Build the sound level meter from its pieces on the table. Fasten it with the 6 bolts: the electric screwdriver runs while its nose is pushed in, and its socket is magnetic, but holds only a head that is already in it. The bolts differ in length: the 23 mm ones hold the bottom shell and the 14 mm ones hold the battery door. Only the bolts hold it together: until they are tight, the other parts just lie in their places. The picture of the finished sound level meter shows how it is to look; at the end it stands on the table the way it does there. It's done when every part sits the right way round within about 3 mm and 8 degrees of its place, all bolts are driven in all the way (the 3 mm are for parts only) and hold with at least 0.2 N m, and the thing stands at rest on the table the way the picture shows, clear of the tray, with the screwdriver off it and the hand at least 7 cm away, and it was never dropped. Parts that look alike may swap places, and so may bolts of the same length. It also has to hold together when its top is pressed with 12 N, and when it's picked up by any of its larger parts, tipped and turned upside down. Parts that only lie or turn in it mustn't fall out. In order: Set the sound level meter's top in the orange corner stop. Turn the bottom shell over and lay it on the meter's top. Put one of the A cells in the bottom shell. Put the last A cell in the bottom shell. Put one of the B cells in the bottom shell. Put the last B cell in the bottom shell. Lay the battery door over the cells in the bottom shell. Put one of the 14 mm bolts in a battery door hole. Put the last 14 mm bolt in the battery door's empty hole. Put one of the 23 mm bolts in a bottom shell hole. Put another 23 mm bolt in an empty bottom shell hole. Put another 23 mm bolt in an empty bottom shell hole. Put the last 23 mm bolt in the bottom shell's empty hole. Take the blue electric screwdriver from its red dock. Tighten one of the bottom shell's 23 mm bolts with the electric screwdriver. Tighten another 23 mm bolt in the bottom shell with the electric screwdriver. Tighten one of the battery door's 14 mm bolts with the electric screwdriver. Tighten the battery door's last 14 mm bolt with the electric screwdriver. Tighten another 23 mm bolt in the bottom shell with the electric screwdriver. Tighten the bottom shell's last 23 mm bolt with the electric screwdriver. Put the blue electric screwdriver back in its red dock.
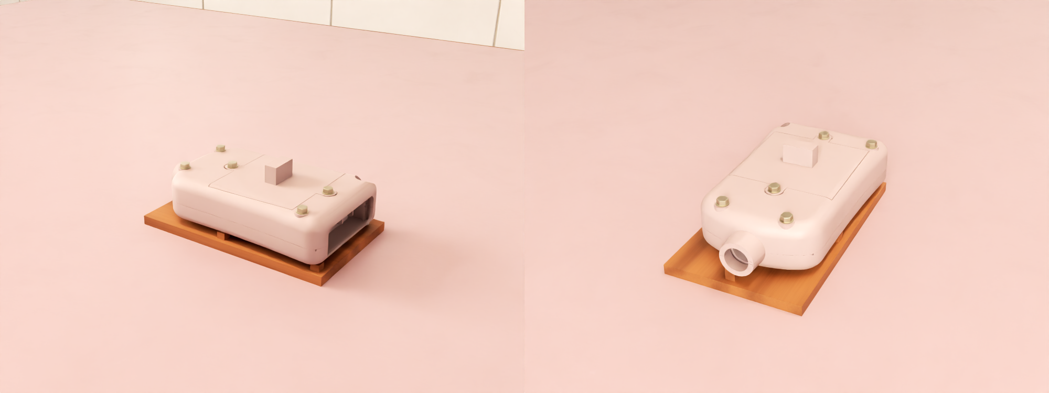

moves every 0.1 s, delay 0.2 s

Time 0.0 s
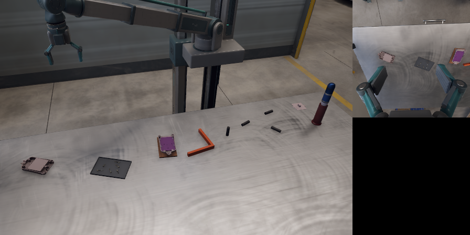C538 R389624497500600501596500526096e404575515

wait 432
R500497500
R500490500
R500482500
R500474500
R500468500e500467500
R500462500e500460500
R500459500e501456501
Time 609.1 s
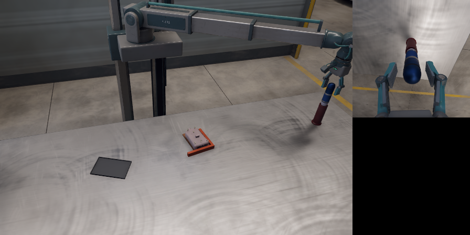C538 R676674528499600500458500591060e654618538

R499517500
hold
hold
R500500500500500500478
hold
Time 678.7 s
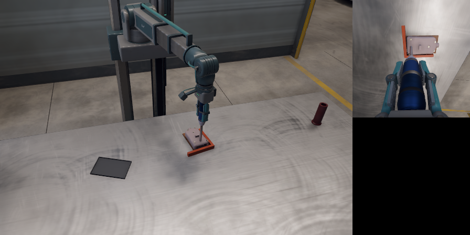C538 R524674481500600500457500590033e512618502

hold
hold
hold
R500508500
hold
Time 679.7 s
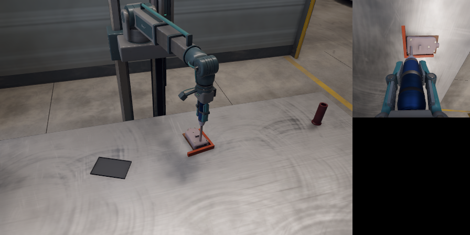C538 R524675481500600500457500590033e512618502

hold
hold
hold
hold
hold
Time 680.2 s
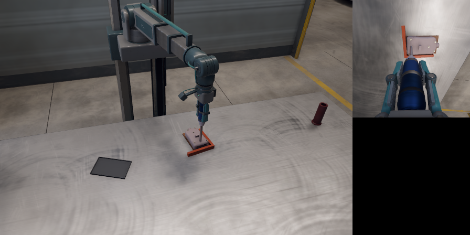C538 R524675480500600500457500590033e512618502

hold
hold
hold
hold
hold
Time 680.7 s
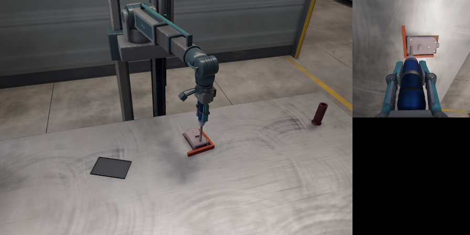C538 R524675480500600500457500590033e512618502

R500508500
hold
hold
R500509499
hold
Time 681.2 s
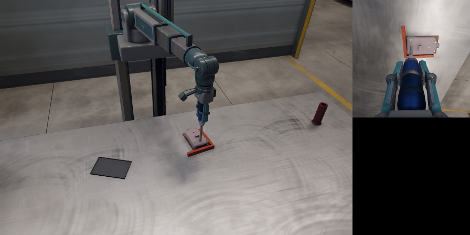C538 R524675481500600500457500590033e512618502

R500508499
hold
hold
hold
hold
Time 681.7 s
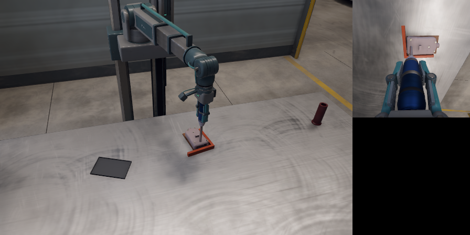C538 R524675480500600500457500590033e512618502

hold
hold
hold
hold
hold
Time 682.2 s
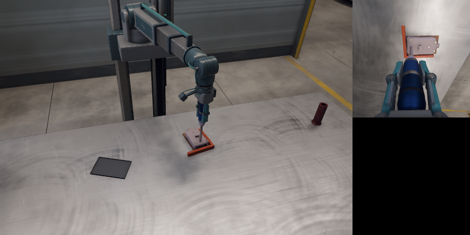C538 R524675480500600500457500590033e512618502

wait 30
R500504500
R500500500
R494498497503500495500
R484499493506500488500
R476503489509501481500
R472506488510501478500
R473508488510500478500
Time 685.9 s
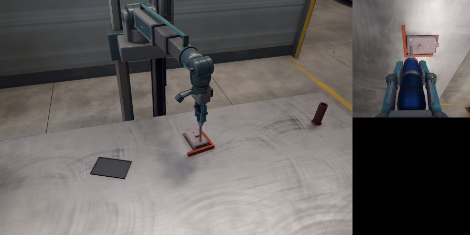C538 R519674478511599506458499591033e503618497

R474509489510500479500
R480507491508500484500
R487502494
R494494497501500499500
R497487499498500503500
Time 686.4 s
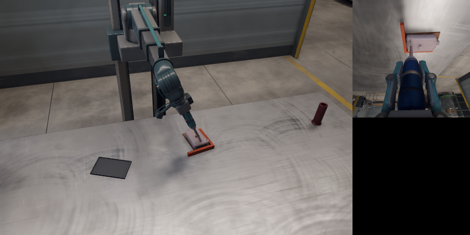C538 R510677474538591519458499591033e482625487

R502483500496500508500
R508483503494500512500
R513485506493500516500
R514487507492500518500
R514489506491500518500
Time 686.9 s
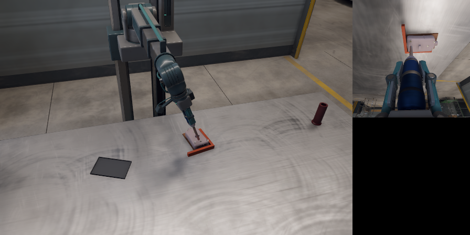C538 R511671474526596513458499591033e489617490

R513491506492500518500
R511498505493500515500
R508506504495500511500
R505509502497500506500
R502506501
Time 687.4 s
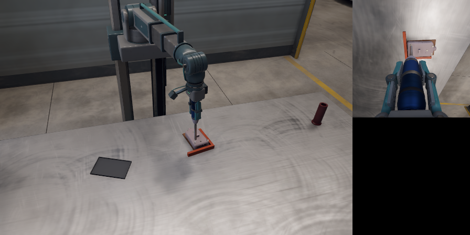C538 R516670477502600501458499591033e505613498

hold
hold
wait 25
R501500501
R502500501
hold
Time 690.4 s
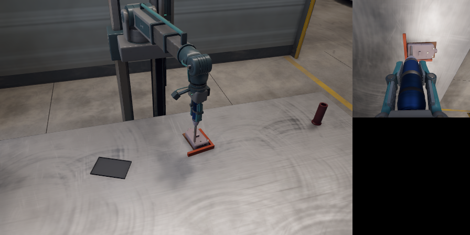C538 R517671477500600500458499591033e506615499

hold
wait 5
R500502500
R500505500
R500506500
R500506500
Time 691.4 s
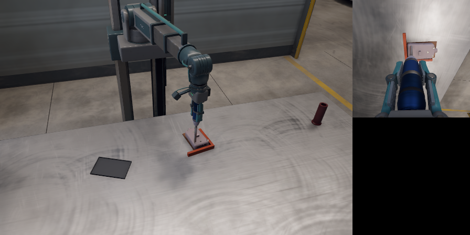C538 R517672477500600500458500591033e507615499

R500506500
R500506500
R500506500
R500506500
R500507500
